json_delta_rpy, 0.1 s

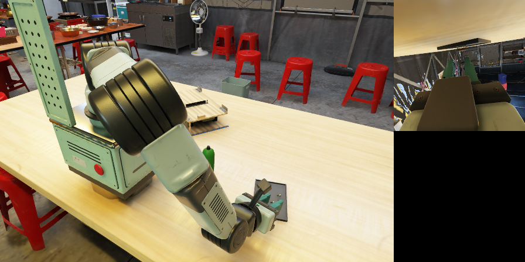R 105 -461 49, 91 -19 -36, 19 98 -3, 27. Camera -430 -567 579, 72 46 -51, 54 -84 -1

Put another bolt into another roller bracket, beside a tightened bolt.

{"arm": {"position": {"x": 0.2, "y": 0.0, "z": -3.7}}}
